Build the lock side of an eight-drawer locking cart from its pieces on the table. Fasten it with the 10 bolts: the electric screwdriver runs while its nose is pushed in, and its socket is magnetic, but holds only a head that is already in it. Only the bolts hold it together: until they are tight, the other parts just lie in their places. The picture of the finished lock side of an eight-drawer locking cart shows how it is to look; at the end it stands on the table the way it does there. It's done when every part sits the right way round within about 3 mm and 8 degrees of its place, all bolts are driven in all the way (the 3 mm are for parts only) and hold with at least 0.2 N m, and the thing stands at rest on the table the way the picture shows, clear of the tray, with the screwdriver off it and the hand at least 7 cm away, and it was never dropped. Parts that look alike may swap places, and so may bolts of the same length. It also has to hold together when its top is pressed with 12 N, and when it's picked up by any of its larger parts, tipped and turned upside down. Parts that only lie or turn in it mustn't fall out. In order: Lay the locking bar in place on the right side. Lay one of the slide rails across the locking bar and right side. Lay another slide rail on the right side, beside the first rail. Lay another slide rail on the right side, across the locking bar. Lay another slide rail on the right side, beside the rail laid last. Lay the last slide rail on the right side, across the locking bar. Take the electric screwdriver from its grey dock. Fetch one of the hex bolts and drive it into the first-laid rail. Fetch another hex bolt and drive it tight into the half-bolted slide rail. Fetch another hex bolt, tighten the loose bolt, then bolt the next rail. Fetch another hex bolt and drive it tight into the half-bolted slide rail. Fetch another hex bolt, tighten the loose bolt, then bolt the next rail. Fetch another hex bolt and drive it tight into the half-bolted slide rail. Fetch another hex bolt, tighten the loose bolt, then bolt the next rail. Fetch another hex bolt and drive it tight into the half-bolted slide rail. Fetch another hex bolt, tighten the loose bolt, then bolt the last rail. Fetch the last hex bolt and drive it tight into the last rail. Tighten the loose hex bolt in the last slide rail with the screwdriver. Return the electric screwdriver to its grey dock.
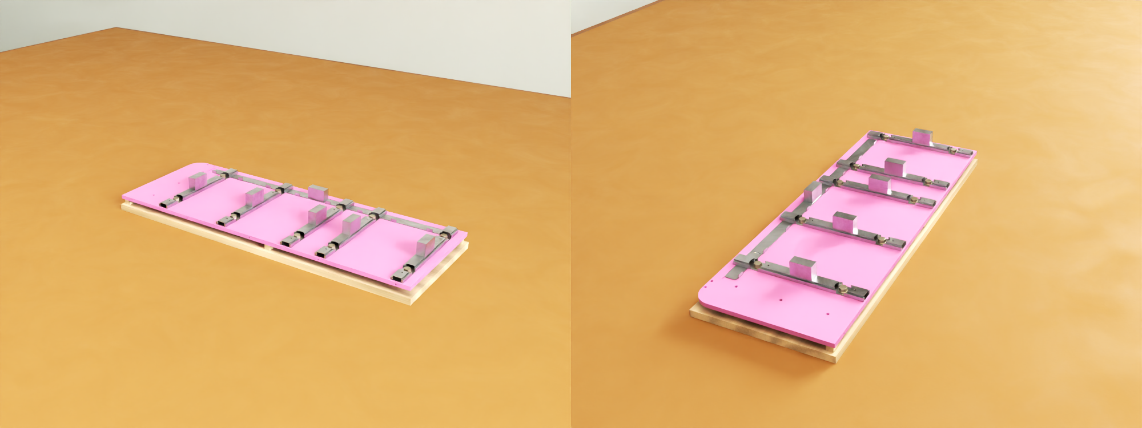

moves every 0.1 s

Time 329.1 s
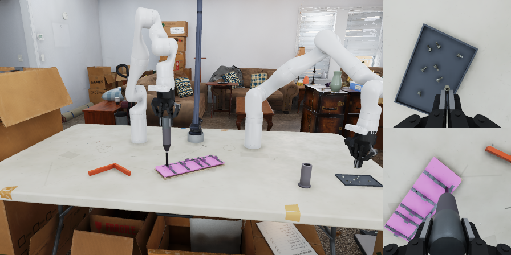C516 R472581548500600501408499539037e446468614 L672621523493600500460497592002e653495583

L471498504502473505500
L471497504502473504500
R500502500 L470499505503473504500
R500499500 L470499504503473504500
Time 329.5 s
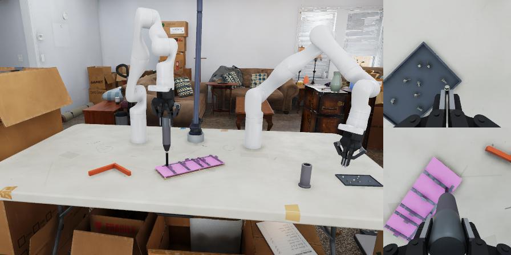C516 R472581548500600501408499539037e446468614 L661620525488599499432492573002e646490582

L470498504503473505500
R500500500 L470497504504473505500
L471498505504472505500
R500500500 L469498505505473505500
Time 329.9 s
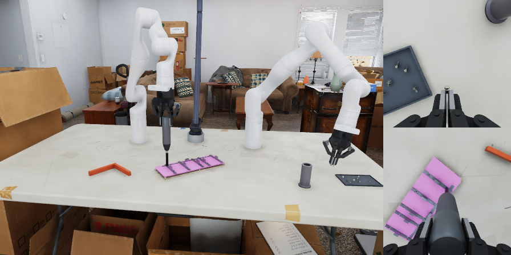C516 R472581548500600501408499539037e446468614 L647620527481598498408483535002e640486581

L470498505505473504500
L470498504505473504500
L470499505506473505500
L469498504506474505500
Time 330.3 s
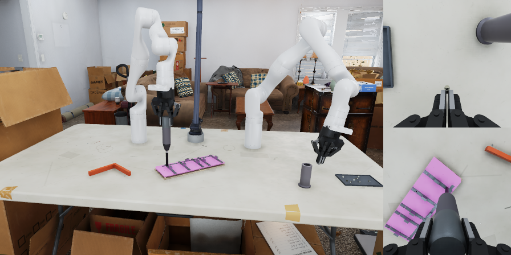C516 R472581548500600501408499539037e446468614 L635619529476597497403476494002e633482580

L469499504507474505500
L469499504507474505500e487494499
L471499504507474505500
L471499504507474505500
